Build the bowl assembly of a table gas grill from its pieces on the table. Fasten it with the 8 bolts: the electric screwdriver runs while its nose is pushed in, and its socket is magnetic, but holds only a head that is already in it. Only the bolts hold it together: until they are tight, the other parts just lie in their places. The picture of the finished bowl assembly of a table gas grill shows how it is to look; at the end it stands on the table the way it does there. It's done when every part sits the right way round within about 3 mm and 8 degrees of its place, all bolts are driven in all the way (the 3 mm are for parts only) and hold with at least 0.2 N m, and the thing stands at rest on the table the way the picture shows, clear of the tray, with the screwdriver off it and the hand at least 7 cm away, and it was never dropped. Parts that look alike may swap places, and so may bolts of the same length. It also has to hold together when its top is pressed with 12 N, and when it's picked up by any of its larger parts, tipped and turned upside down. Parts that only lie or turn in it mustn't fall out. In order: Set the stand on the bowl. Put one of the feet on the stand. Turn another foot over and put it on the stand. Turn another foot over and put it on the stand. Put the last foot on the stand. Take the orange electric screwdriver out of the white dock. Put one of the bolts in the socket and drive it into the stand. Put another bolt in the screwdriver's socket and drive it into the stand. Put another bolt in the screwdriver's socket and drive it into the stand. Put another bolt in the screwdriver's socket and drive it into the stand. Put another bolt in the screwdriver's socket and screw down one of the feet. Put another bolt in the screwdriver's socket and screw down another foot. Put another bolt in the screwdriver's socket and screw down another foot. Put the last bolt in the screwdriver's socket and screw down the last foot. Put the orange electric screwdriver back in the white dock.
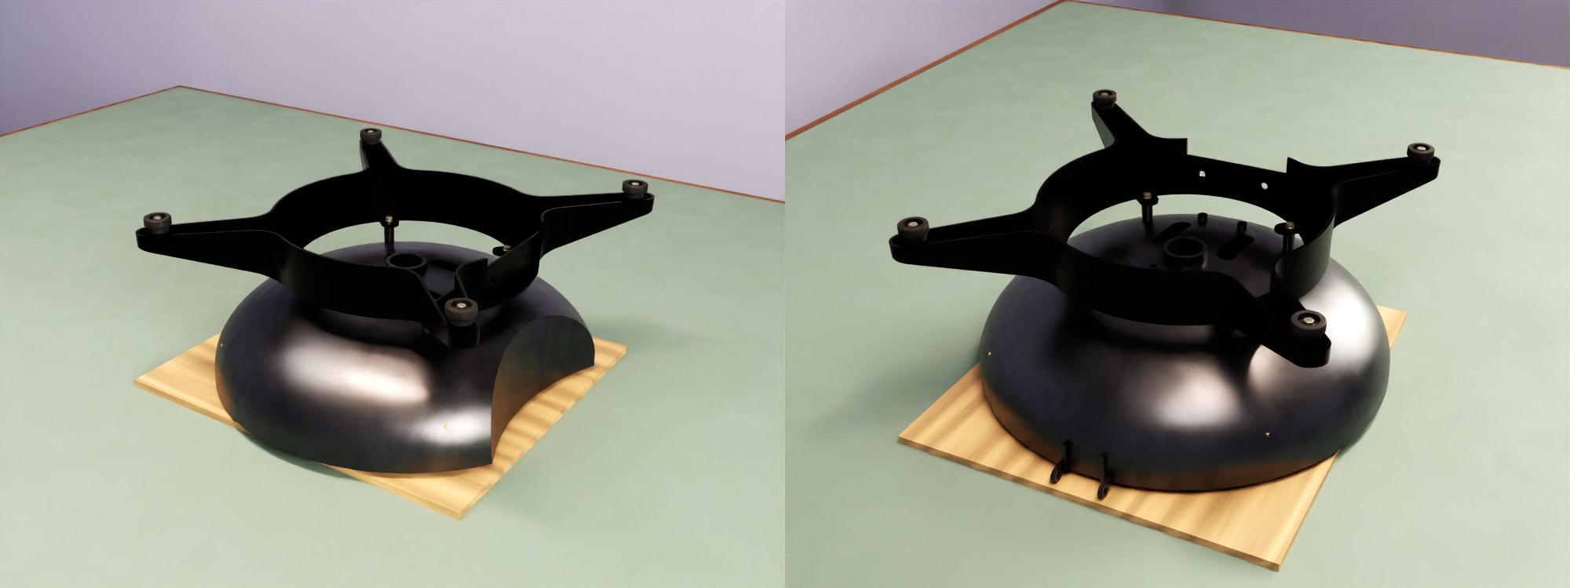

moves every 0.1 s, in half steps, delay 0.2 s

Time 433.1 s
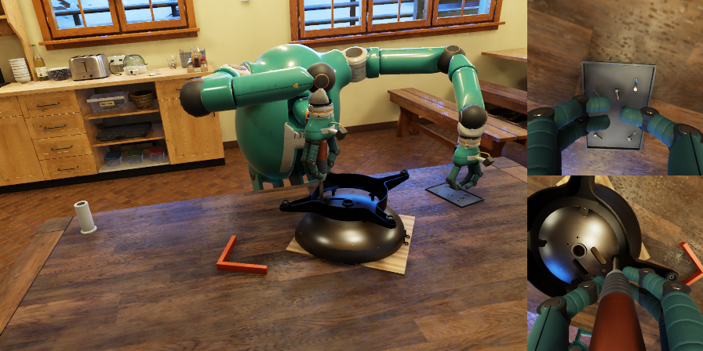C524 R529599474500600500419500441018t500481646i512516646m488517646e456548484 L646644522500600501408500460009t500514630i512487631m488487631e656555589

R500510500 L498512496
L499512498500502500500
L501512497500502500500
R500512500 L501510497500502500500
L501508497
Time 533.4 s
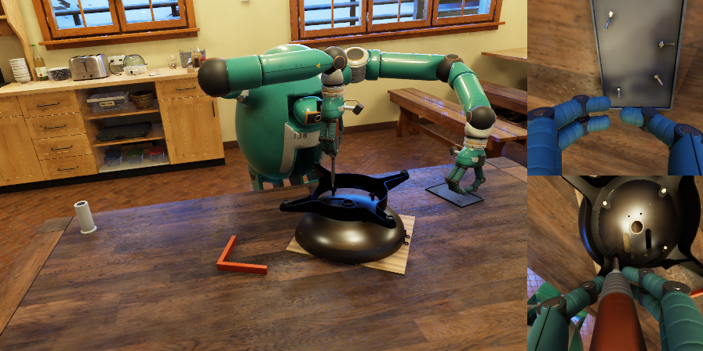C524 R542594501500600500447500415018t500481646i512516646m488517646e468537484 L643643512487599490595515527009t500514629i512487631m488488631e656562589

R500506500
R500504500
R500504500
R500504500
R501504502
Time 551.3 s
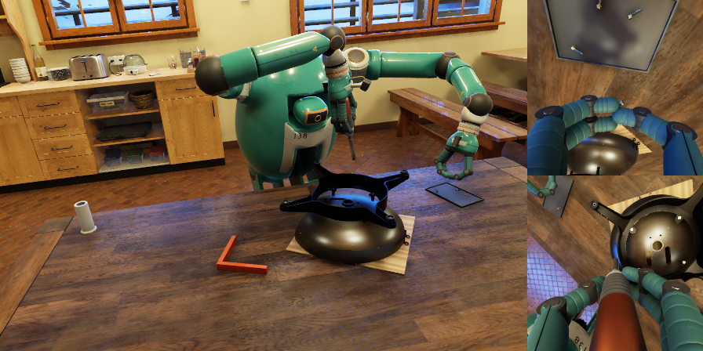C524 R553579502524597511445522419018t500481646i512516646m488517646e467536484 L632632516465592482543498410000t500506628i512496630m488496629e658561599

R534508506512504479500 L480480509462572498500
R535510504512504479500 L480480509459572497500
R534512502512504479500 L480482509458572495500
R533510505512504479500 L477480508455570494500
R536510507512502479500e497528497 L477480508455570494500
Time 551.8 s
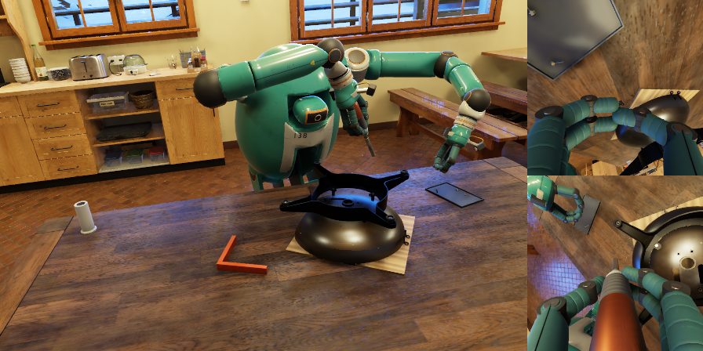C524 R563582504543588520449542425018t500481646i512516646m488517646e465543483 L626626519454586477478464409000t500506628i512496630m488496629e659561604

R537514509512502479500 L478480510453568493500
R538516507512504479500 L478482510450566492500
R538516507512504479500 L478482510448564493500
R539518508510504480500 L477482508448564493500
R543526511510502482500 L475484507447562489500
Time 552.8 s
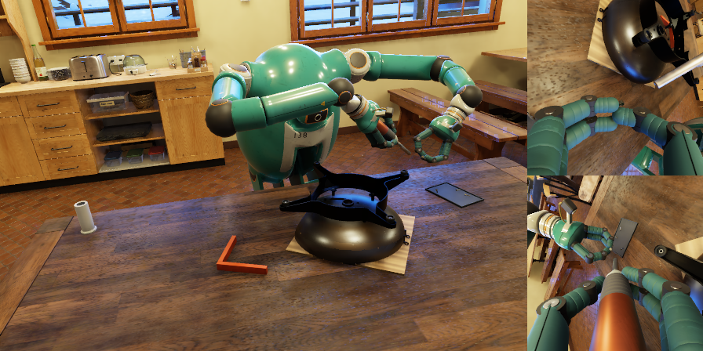C524 R584592509568566532463569437018t500481646i512516646m488517646e470562482 L612617522435570471424442530000t500506628i512496630m488496629e659566613

R505506502 L489510496
L496504500500500500500
L500500500
hold
hold
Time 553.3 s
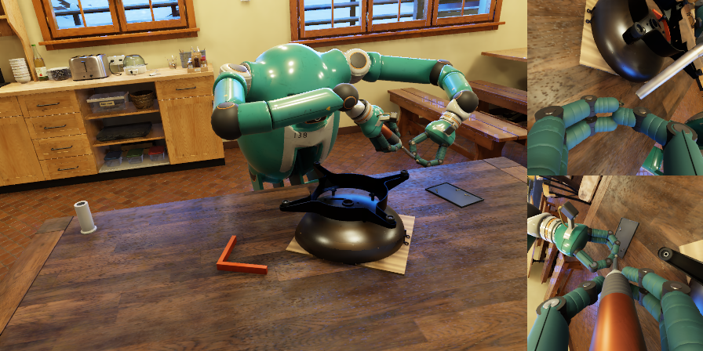C524 R587595510568566532463569437018t500481646i512516646m488517646e473564483 L609619521434569471426445537000t500506628i512496630m488496629e659569612

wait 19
Rm500483494
hold
hold
R503502501
R507506501
R512508501
R512506501500502500500t500518493m500484494
R510504502
R504504500
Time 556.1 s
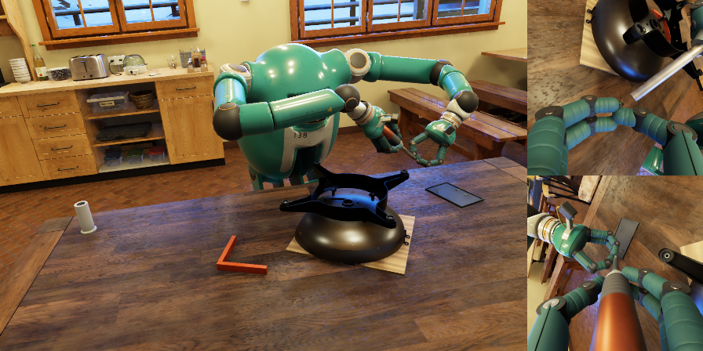C524 R588596510568566532463569437018t500481646i512516646m488517647e474565483 L609619521434569471426444537000t500506628i512496630m488496629e659569612

R502502499t500517493
Ri500489496
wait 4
R503500501m500485494
R505504502
R505504502489488494500
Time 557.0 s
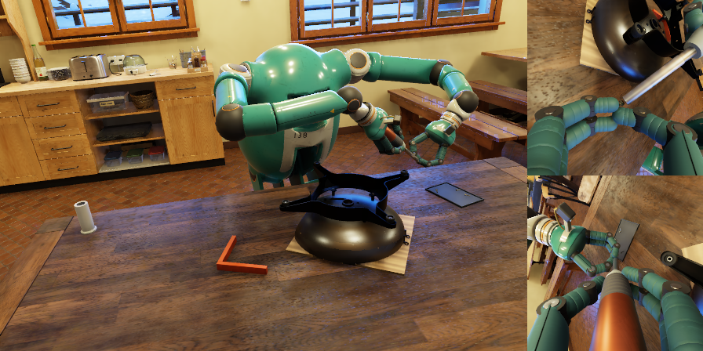C524 R590597511569566531463569438019t500481646i512516646m488517647e476565483 L609619521434569471426444537000t500506628i512496630m488496629e659569612

R501504502472474487500
R499502503452456478500e499502498
R499500503436440472500
R501500502430432468500 L500498500
R501500502427430465500
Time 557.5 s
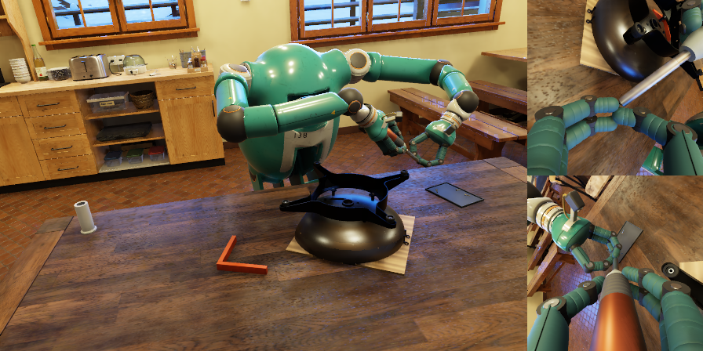C524 R590598511569565531482557420019t500481646i512516646m488517647e476567483 L609619521434569471426444537000t500506628i512496630m488496629e659569612

R501502502427430465500
R499502503428432467500e500502500 Lt500498499
R501502502433434469500
R501502502436438470500
R498500501455456479500
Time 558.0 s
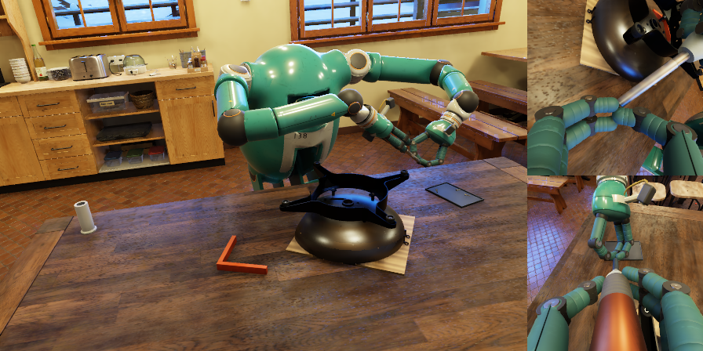C524 R590599511569565532548491413019t500481646i512516646m488517647e476569483 L610619521434569471426444537000t500505628i512495630m488496629e659569612

R498496501481482491500 L497500499i500502499
R497492499
R493490499i500489495
R494490496
Lm500502499
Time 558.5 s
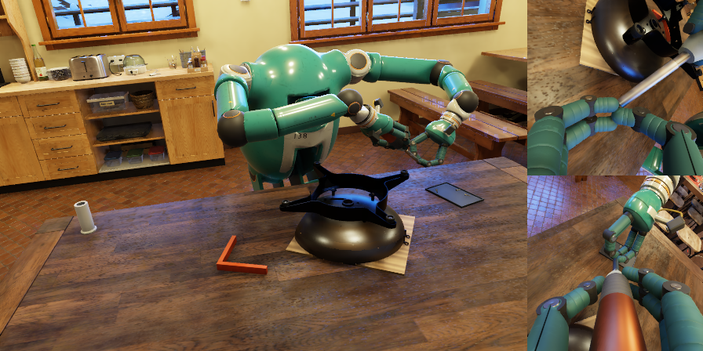C524 R590598512569565532568457440019t500481646i512516646m488517646e476569483 L609619521434569471426444537000t500505628i512495630m488496630e659569612

Rt500518493m500484494 Lt500498499i500502499
Ri500488495 L503500501
Rt500518492 Lm500501500
R498498501
R498498501
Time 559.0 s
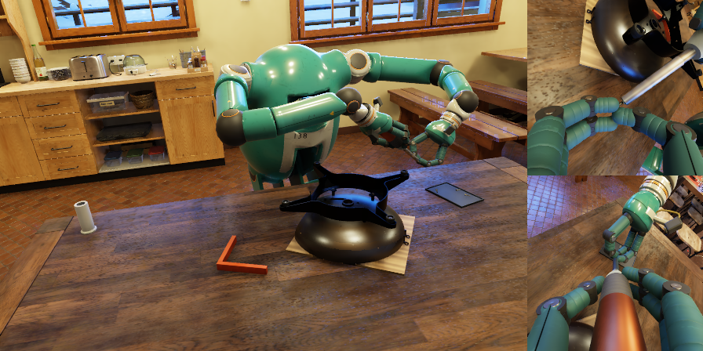C524 R589598511569565532568458440019t500481646i512516646m488517647e475569483 L609619521434569471426444537000t500505628i512496630m488496629e659569612

hold
R500498500500498500500 Lm500502499
Li500502499
Lt500497498i500503499m500503499
hold
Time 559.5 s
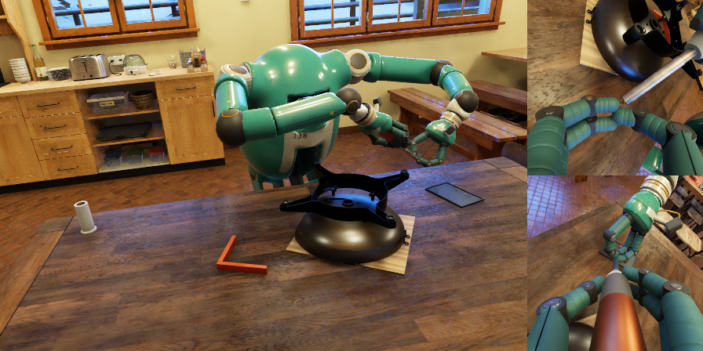C524 R589597511569565533568457440019t500481646i512516646m488517646e475569483 L609619521434569471426445537000t500505628i512496630m488496630e659569612

Lt500496498
hold
hold
hold
hold
hold
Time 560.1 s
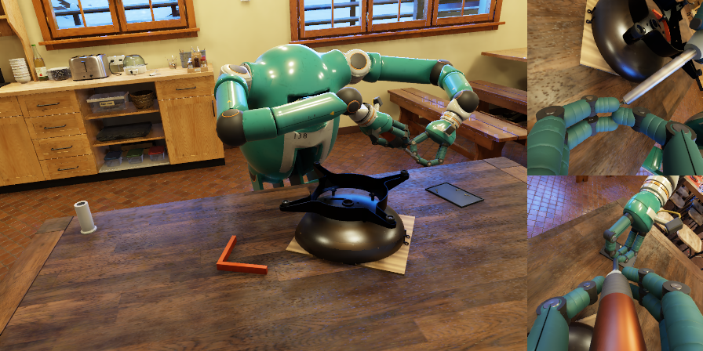C524 R589597511569565533568457441019t500481646i512516646m488517646e476569483 L610619521434569471426445537000t500505629i512496630m488497630e659569612

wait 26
L498502501t500497498i500502499
Lt500502500i500498500m500497500
Lt500507500i500493500m500493500
Lt500508501i500492501m500491501
Lt500508501i500493501
Rm500483493 Lt500503501
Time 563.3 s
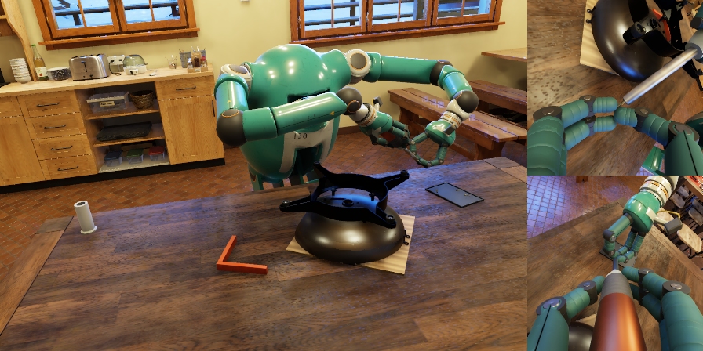C524 R589597511569565533568458441019t500481646i512516646m488517646e476569483 L609619521434569471426445537000t500509629i512493630m488493630e659569612

Rt500519492 Lt500501500
hold
R497498499 Lt500502500i500498500m500498500
hold
R491490495 L508494503
R481480493 L520488510
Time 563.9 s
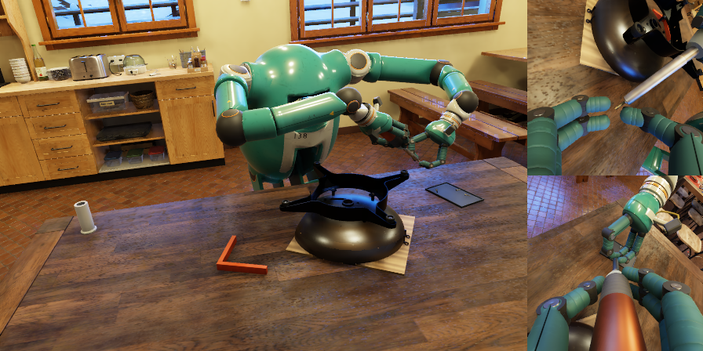C524 R589597511569565533568457441018t500481646i512516646m488517646e475569483 L609619521434569471426444537011t500515629i512487631m488487631e659569612

R467468486502504504500 L531484514510490502500
R458458480508512512500t500518492 L534484515528472504500
R450458472514520520500e463452495 L527486512543456507500
R446466468518526525500 L519494509551444510500
R444474469522530528500t500519492 L512498508555438510500
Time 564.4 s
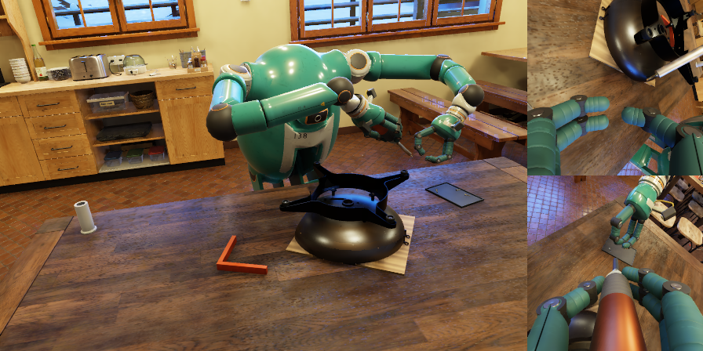C524 R581590507567567531567464435018t500481646i512516646m488517646e470565482 L616616524436572471423439519013t500516630i512486631m488486631e659565615

R446478470521532530500 L509502505555436510500
R446480470518534529500 L508502503553434509500
R446482470518534529500 L506502504552432507500t500499500
R446484470517536527500 L504502505550430508500i500501500m500501500
R446486468514536526500e470460507 L504504505547428507500
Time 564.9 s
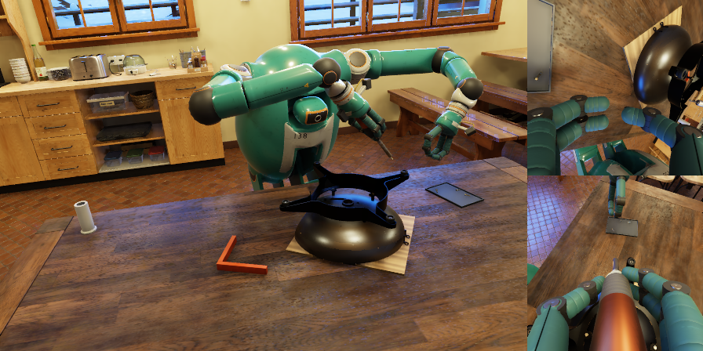C524 R566584499557578526550493413018t500481646i512516646m488517646e461553482 L619616526446580475440442445013t500516630i512486631m488486631e660558614

R446486470514536526500 L505504502545428506500
R446486470514538526500t500518492 L503504503545426506500
R446486470512538525500 L505504502543424507500
R446488470512540525500 L505504502542424505500e499484487
R446488470509540524500 L503504501539422504500
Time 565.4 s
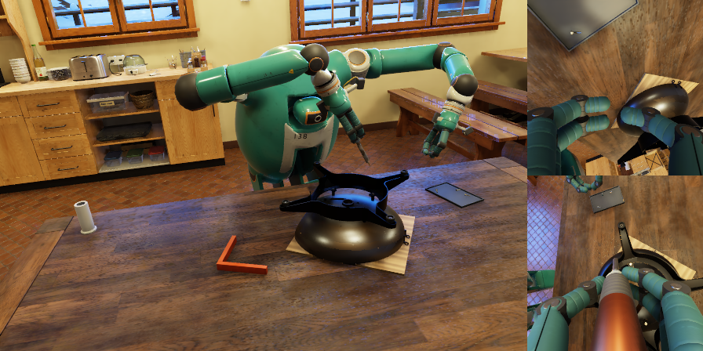C524 R551581490544587520516515402018t500481646i512516646m488517646e453544484 L621617527457588478496474403011t500515630i512486631m488486631e660554612

R447490471508540523500t500519492 L503506501537422503500
R448494473508542523500 L503512503534422502500
R448490473506542523500 L505508502531422501500
R448490473504542522500 L506508504529420502500t500499500
R449492471504542522500 L506510504527418501500
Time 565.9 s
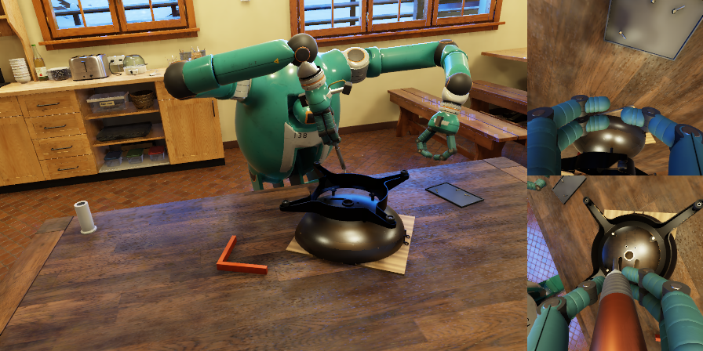C524 R537578482531594514474522406018t500481646i512516646m488517646e447538487 L622619527469593482563507423011t500515630i512486631m488487631e659551609

R448492469503542521500 L508514503524418500500
R448492469500542520500 L509518505524418500500
R449494471498544521500 L509522505522420499500
R451494470498544519500t500518492 L513526505519422498500
R452496472498544519500 L519542509514434498500i500501500m500501500e501506493
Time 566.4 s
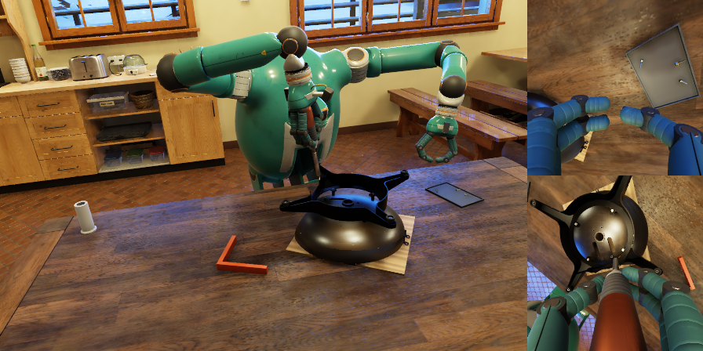C524 R522577474516599507436515425018t500481646i512516646m488517646e443533490 L625623528481597486598518490010t500514630i512486631m488487631e659552606

R450500472495544518500e487486510 L524562513508454498500
R453508475496536515500t500519492 L526566514504476498500
R460510481496526511500 L527558510
R467528486499516507500 L520556510
R481518491497508503500 L517530503
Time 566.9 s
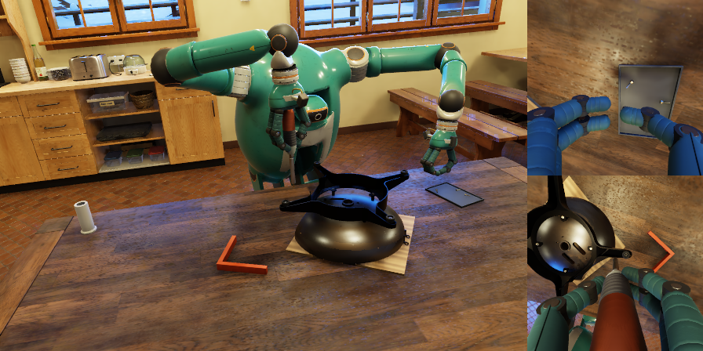C524 R509577467502600500411502454018t500481646i512516646m488517646e439530493 L631637531488599489593515534009t500514630i512487631m488487631e659554605

R489512496498502501500 L510516502
hold
hold
R501498502
hold
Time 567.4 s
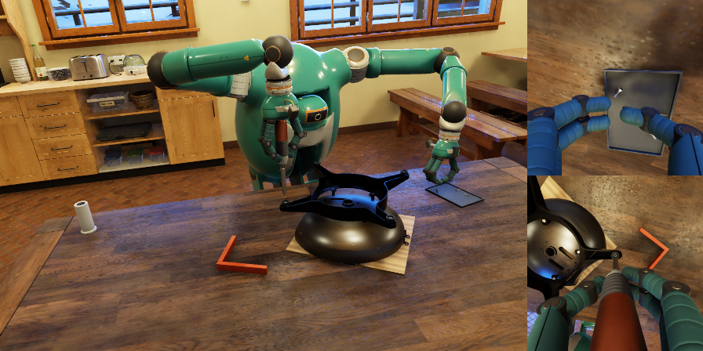C524 R505581465500600499409499459018t500481646i512516646m488517646e436532493 L633643532488599489593515534009t500514630i512487631m488487631e659558605

hold
Rt500518492
hold
hold
Rt500519492
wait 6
R499502498
R500504496
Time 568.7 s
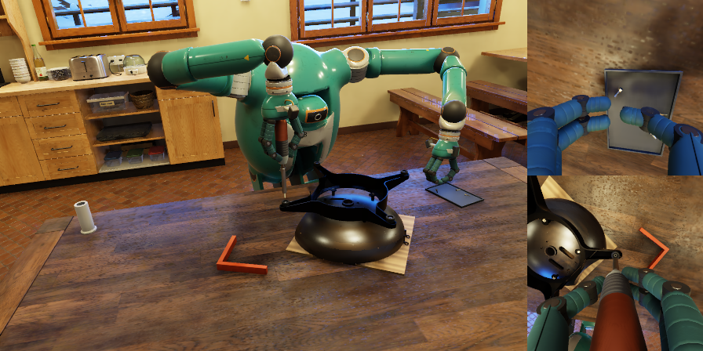C524 R505581465500600499409499459018t500481646i512516646m488517646e436532493 L633643532488599489593515534009t500514630i512487631m488487631e659558605

R500506496
R500506496
R501508497
R499508498
R500506500
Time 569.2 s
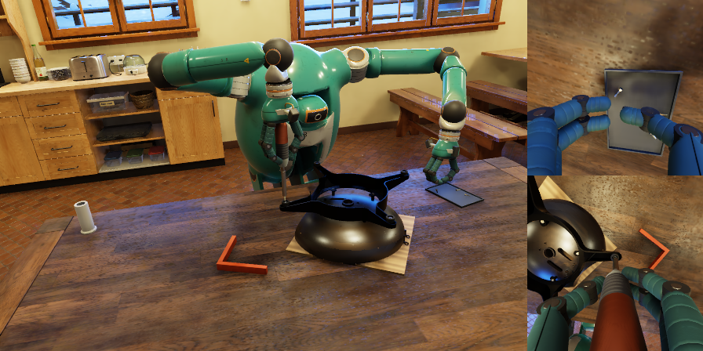C524 R505583464500600499409499459018t500481646i512516646m488517646e436532493 L633643532488599489593515534009t500514630i512487631m488487631e659558605

R500504500
R501504502
R499504503
R500498500
hold
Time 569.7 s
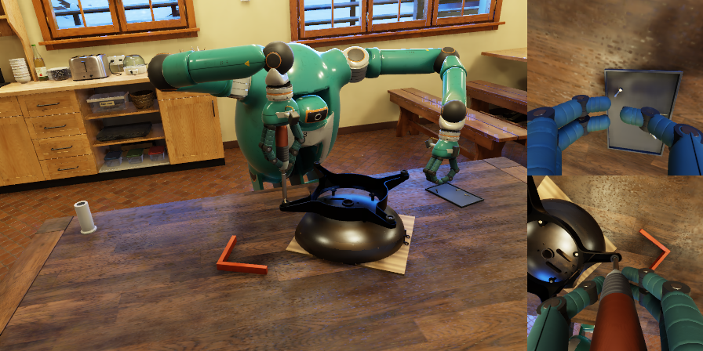C524 R505585464500600499409499459018t500481646i512516646m488517646e436533493 L633643532488599489593515534009t500514630i512487631m488487631e659558605

hold
hold
hold
hold
hold
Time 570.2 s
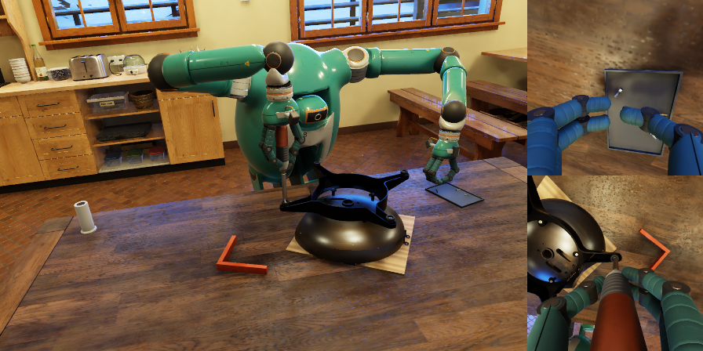C524 R505585464500600499409499459018t500481646i512516646m488517646e436533493 L633643532488599489593515534009t500514630i512487631m488487631e659558605

R501500502
hold
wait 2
R501502502
hold
R500498500
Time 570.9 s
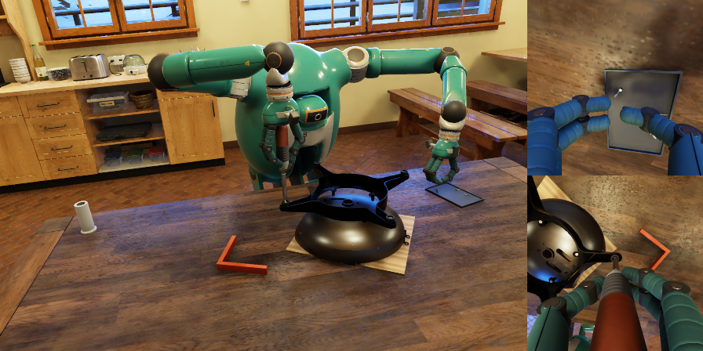C524 R505585464500600499409499459018t500481646i512516646m488517646e436533493 L633643532488599489593515534009t500514630i512487631m488487631e659558605

R500500500
hold
hold
hold
hold
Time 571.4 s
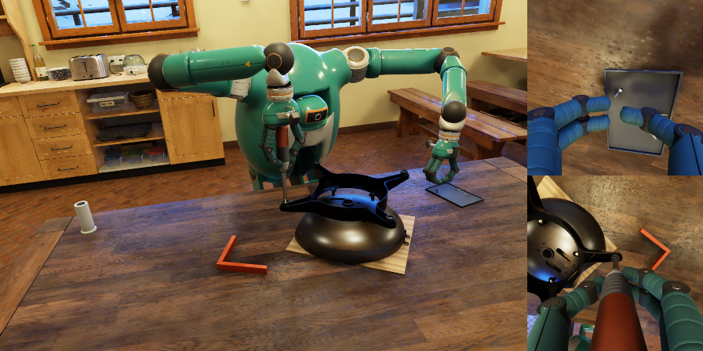C524 R505585464500600499409499459018t500481646i512516646m488517646e436533493 L633643532488599489593515534009t500514630i512487631m488487631e659558605

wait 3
R500500500
R502500499
R502500499
R502500499
R500500500
hold
R498500501
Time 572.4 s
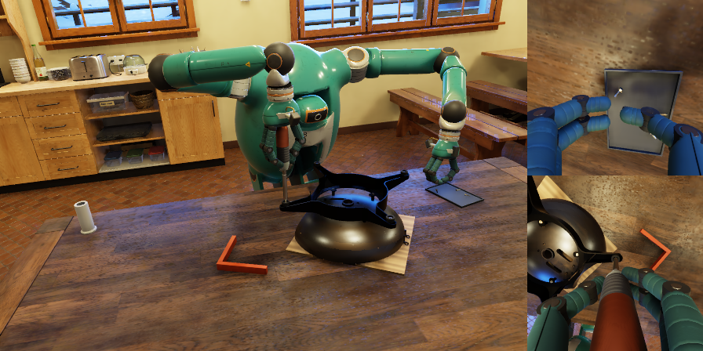C524 R505585464500600499409499459018t500481646i512516646m488517646e437533493 L633643532488599489593515534009t500514630i512487631m488487631e659558605

R498502501
R498502501
R501502502
R501502502
R501504502
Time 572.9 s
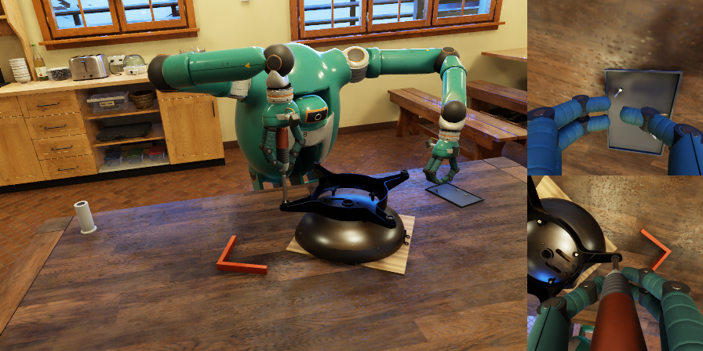C524 R505586464500600499409499459018t500481646i512516646m488517646e436533493 L633643532488599489593515534009t500514630i512487631m488487631e659558605

R500504500
R500504500
R500506500
R500498500
hold
hold
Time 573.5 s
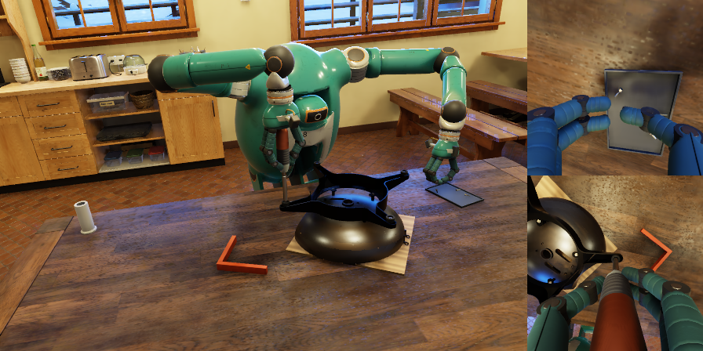C524 R505587464500600499409499459018t500481646i512516646m488517646e436534493 L633643532488599489593515534009t500514630i512487631m488487631e659558605

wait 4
R499500498
R497502495
hold
hold
R503502501
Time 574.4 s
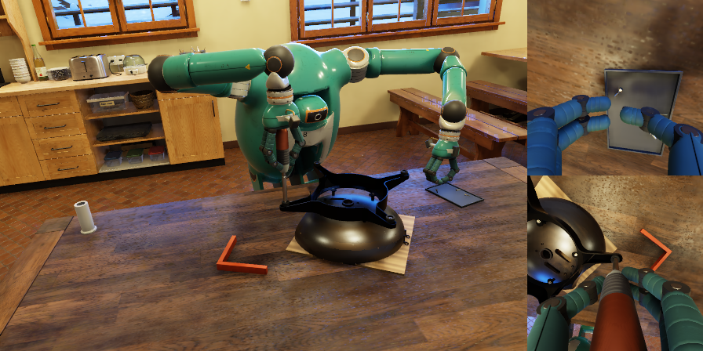C524 R505587464500600499409500459018t500481646i512516646m488517646e436534493 L633643532488599489593515534009t500514630i512487631m488487631e659558605

hold
R502502504i500488496
hold
R497500503
hold
